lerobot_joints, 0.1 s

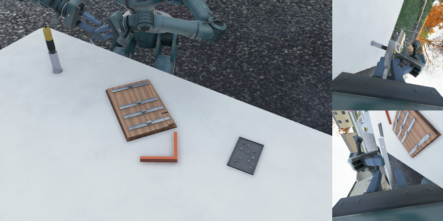R joints 81 49 -71 110 -55 49 50, 429 -20 1047, 0 90 -44, -1 -44 -90, 36. L joints 71 42 -59 103 -63 56 51, 458 11 1037, 0 -90 -43, 1 -43 90, 18. Torso joints 325. Base. Camera 1463 584 1692, -70 -21 -68, -29 96 1
{"right_j1.pos": 80.5, "right_j2.pos": 48.9, "right_j3.pos": -71.2, "right_j4.pos": 110.2, "right_j5.pos": -55.1, "right_j6.pos": 48.6, "right_j7.pos": 49.7, "right_grip.pos": 32, "left_j1.pos": 70.6, "left_j2.pos": 41.8, "left_j3.pos": -59.5, "left_j4.pos": 103.3, "left_j5.pos": -62.7, "left_j6.pos": 56.4, "left_j7.pos": 50.9, "left_grip.pos": 17, "t1.pos": 325.2, "forward.pos": 0.0, "left.pos": 0.0, "turn_left.pos": 0.0}

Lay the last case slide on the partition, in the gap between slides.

{"right_j1.pos": 80.6, "right_j2.pos": 52.3, "right_j3.pos": -68.8, "right_j4.pos": 110.0, "right_j5.pos": -51.8, "right_j6.pos": 52.3, "right_j7.pos": 47.7, "right_grip.pos": 32, "left_j1.pos": 70.6, "left_j2.pos": 41.8, "left_j3.pos": -59.5, "left_j4.pos": 103.3, "left_j5.pos": -62.7, "left_j6.pos": 56.4, "left_j7.pos": 50.9, "left_grip.pos": 12, "t1.pos": 325.2, "forward.pos": 0.0, "left.pos": 0.0, "turn_left.pos": 0.0}
